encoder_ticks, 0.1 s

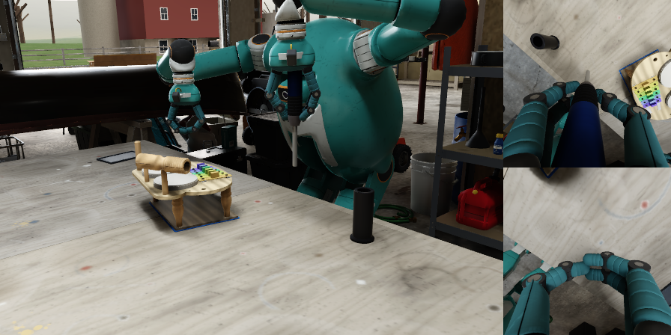R joints 84 55 -48 114 -96 104 -61, 451 -140 132, 0 0 -100, 70 -71 0, 0, tips 0 -5 128, 12 3 129, -12 4 130. L joints 102 88 -63 103 -75 100 -5, 469 335 243, -5 0 -100, 69 -72 -3, 17, tips 0 18 145, 12 -18 146, -12 -14 147. Torso joints 416. Base. Camera 1105 1008 383, -59 -76 -26, -79 62 -3
3009,2672,1498,3342,953,3235,1352,0,0,-5,128,12,3,129,-12,4,130,3210,3046,1330,3219,1199,3190,1994,17,0,18,145,12,-18,146,-12,-14,147,416,0,0,2048

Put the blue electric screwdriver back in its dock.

3009,2672,1498,3342,952,3235,1353,0,0,-5,128,12,3,129,-12,3,129,3176,3131,1341,3231,1212,3184,1920,2,0,-8,131,12,10,132,-12,0,142,416,0,0,2048
